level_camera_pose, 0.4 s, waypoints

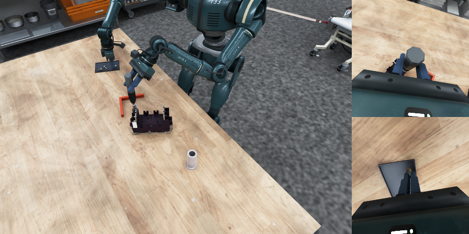R -385 866 1196, 1 100 0, 26 -1 -97, 5. L -197 651 755, -61 69 -40, -55 0 84, 29. Base. Camera 1654, 0 75 67, 100 0 0
R404716549501600500526499403005 L451663439439569460445500584029 B500500500

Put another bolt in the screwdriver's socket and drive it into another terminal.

R413710530528594481501480402000 L451654439440569460445500584000
